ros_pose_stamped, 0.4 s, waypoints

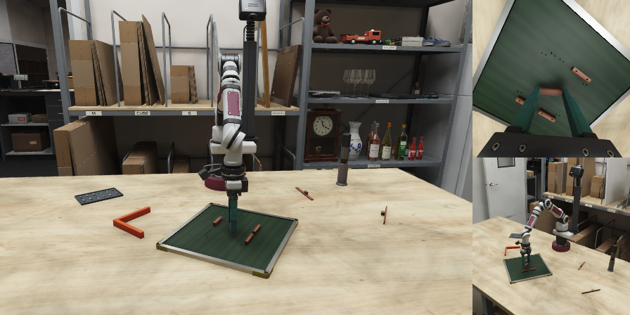R 436 -20 797, 0 1 -100, -100 2 0, 45. Camera 1264 -126 1212, -96 13 -25, 13 99 2
pose: {position: {x: 0.4358, y: -0.0203, z: 0.7974}, orientation: {x: -0.701, y: 0.713, z: 0.002, w: 0.002}}
gripper: {position: 0.0454}

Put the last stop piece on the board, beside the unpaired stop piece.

pose: {position: {x: 0.4344, y: -0.0195, z: 0.7886}, orientation: {x: -0.704, y: 0.710, z: 0.001, w: -0.002}}
gripper: {position: 0.0395}
